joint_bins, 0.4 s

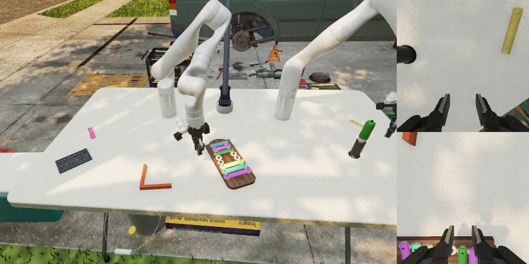R joints 64 47 60 108 -51 58 -46, 444 -120 82, -2 4 -100, -91 -41 0, 30. L joints -71 38 -16 95 14 48 -2, 302 749 99, 0 0 -100, -77 64 0, 44. Camera 1209 -29 790, -78 -9 -62, -9 100 -3

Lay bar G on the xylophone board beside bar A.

128 128 128 128 128 128 128 91 87 116 120 164 137 105 168 131
